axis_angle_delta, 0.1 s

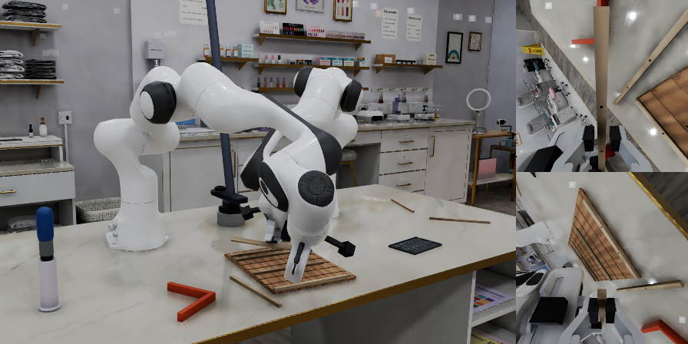R 662 -196 129, -63 41 -66, 35 -61 -71, 7. L 576 -225 128, 35 -61 -71, -34 62 -71, 17. Camera 1574 -923 509, -82 54 -17, 55 84 1

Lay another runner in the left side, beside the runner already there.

right position: 0.0 0.0 0.0; gripper: 0.0
left position: 0.0 0.0 0.0; gripper: 0.0
